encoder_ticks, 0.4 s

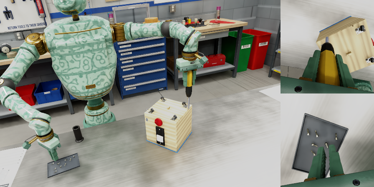R joints 65 34 -87 75 93 -83 117, 502 -223 51, 0 1 -100, -76 -65 -1, 9. L joints 100 55 -94 66 129 -112 47, 539 456 319, -1 0 -100, 0 -100 0, 28. Torso joints 383. Base. Camera 1318 51 730, -87 19 -46, 26 96 -9
2787,2432,1056,2898,3108,1103,3381,9,3186,2674,980,2794,3517,771,2587,28,383,0,0,2048

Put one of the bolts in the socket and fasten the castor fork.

2787,2430,1057,2895,3108,1103,3380,9,3156,2673,1020,2788,3506,755,2592,0,383,0,0,2048
